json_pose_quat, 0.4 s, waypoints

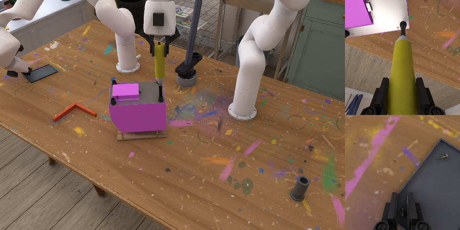R 414 -707 32, -58 -27 -76, -43 90 1, 12. L 384 112 405, 25 14 -96, -50 87 -1, 33. Camera 1132 648 928, -63 -41 -66, -55 84 1
{"right": {"position": [0.414, -0.707, 0.032], "rotation": [0.335, 0.206, -0.916, 0.072], "gripper": 0.012}, "left": {"position": [0.384, 0.112, 0.405], "rotation": [0.138, -0.257, 0.956, 0.033], "gripper": 0.033}}

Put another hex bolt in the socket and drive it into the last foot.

{"right": {"position": [0.411, -0.706, 0.031], "rotation": [0.335, 0.208, -0.916, 0.071], "gripper": 0.000}, "left": {"position": [0.382, 0.113, 0.403], "rotation": [0.138, -0.259, 0.955, 0.031], "gripper": 0.000}}
